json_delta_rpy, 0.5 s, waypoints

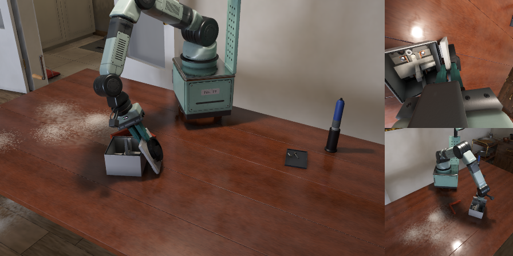R 298 345 121, -45 10 -89, -85 26 46, 13. Camera 419 1519 820, -21 -85 -49, -97 24 1

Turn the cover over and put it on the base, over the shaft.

{"arm": {"position": {"x": 1.2, "y": -0.4, "z": -13.2}, "rotation": {"roll": -0.5, "pitch": 0.2, "yaw": -0.5}, "grip": 0.30}}
